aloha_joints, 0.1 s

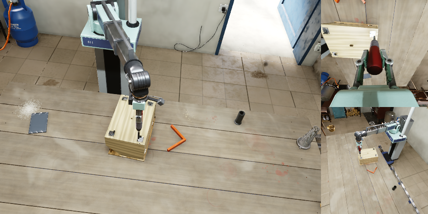R joints -25 101 181 181 1 -101 -67, 783 343 354, 0 1 -100, 100 3 0, 31. Torso joints 695. Base. Camera 1569 442 1339, -66 -1 -75, -10 99 8
[-0.434, 1.763, 0.181, 0.181, 0.014, -1.756, -1.166, 0.33, 0.695, 0.000, 0.000, 0.000]

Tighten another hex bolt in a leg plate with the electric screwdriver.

[-0.434, 1.760, 0.181, 0.181, 0.014, -1.754, -1.166, 0.22, 0.695, 0.000, 0.000, 0.000]
